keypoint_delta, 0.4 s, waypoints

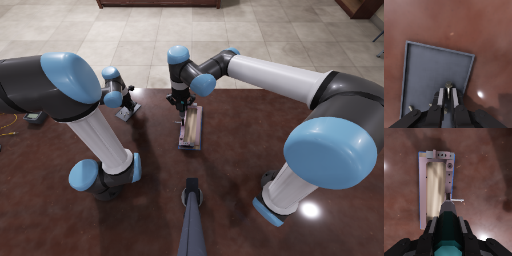R -50 632 484, -1 100 -1, -100 -1 1, 29. L -385 815 607, 1 100 1, 94 0 -33, 10. Camera 847, 0 87 50, 100 0 0

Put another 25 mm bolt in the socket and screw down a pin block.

R499505499492500501511501501 L500504500491499503510499497
